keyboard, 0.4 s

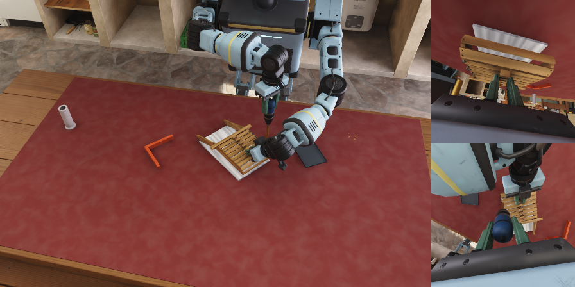R 164 952 1040, 0 100 0, -80 0 -60, 36. L 101 1139 1001, -44 70 57, -79 0 -61, 17. Base. Camera 1241, -2 74 67, 100 3 0

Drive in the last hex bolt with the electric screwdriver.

R> x10 L> a1 r4 x7
